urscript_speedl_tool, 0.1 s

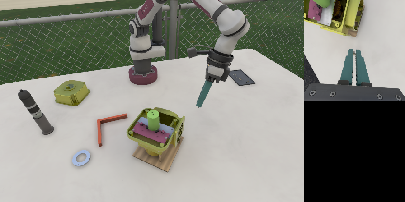R 148 382 430, -24 97 -11, 27 17 95, 6. Camera 561, -2 65 76, 100 4 0

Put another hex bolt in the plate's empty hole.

speedl(in_tool([0.113, -0.181, 0.008, -0.37, -0.61, 0.77]), a=5)
rq_move(253)
